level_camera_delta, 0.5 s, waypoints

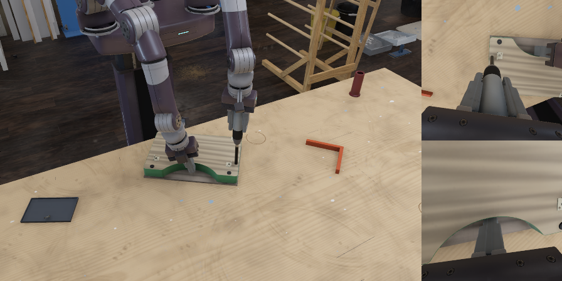R -69 864 951, 27 95 15, 96 -26 -4, 0. L 79 699 956, 0 100 4, -97 -1 25, 32. Base. Camera 899, 0 62 78, 100 1 0

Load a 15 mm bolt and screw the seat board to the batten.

R500507506501500500500 L501500498498500499490 B500500500
